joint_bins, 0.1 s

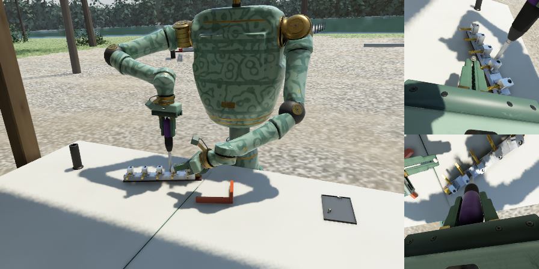R joints 77 47 -103 126 93 -92 109, 332 -183 200, 2 -1 -100, 1 -100 1, 33. L joints 32 9 -58 62 115 -51 -75, 410 -102 99, 0 -91 -41, -100 0 0, 3. Torso joints 433. Base. Camera 1300 437 618, -84 -41 -35, -42 91 -4

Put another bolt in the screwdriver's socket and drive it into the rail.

128 128 128 128 128 128 128 0 128 128 128 128 128 128 128 0 128 128 128 128
